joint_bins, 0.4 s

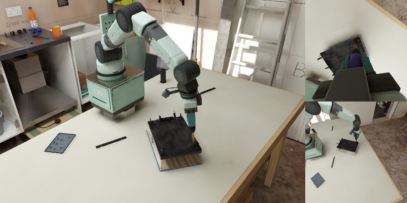R joints 19 47 13 79 -1 54 -50, 575 -105 225, 3 14 -99, 66 -75 -8, 34. Camera 1074 -875 838, -59 64 -50, 75 66 -3

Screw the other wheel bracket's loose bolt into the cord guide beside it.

116 123 118 118 116 143 139 66
